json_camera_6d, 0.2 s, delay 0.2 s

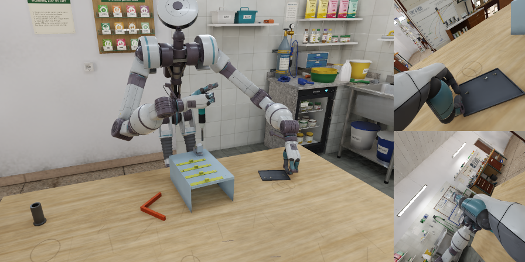R 74 -180 1314, 61 -33 72, 79 18 -58, 0, tips 84 118 98, 32 50 83, 7 49 83. L 487 225 1422, -8 95 30, -13 -31 94, 0, tips 24 -45 133, 27 -71 135, 8 -54 93. Base. Camera 752, -1 -93 -37
{"right": {"position": [0.074, -0.180, 1.314], "rotation": [-0.059, -0.926, -0.373, 0.790, 0.185, -0.584], "gripper": 0.000, "thumb": [0.084, 0.118, 0.098], "index": [0.032, 0.050, 0.083], "middle": [0.007, 0.049, 0.083]}, "left": {"position": [0.487, 0.225, 1.422], "rotation": [-0.988, -0.034, -0.148, -0.130, -0.310, 0.942], "gripper": 0.000, "thumb": [0.024, -0.045, 0.133], "index": [0.027, -0.071, 0.135], "middle": [0.008, -0.054, 0.093]}, "base": [0.000, 0.000, 0.000]}

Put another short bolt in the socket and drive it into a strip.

{"right": {"position": [0.074, -0.180, 1.314], "rotation": [-0.054, -0.929, -0.366, 0.791, 0.184, -0.584], "gripper": 0.000, "thumb": [0.083, 0.118, 0.098], "index": [0.032, 0.052, 0.076], "middle": [0.008, 0.052, 0.076]}, "left": {"position": [0.482, 0.226, 1.420], "rotation": [-0.988, -0.033, -0.148, -0.130, -0.310, 0.942], "gripper": 0.000, "thumb": [0.024, -0.046, 0.133], "index": [0.027, -0.071, 0.136], "middle": [0.008, -0.055, 0.093]}, "base": [0.000, 0.000, 0.000]}
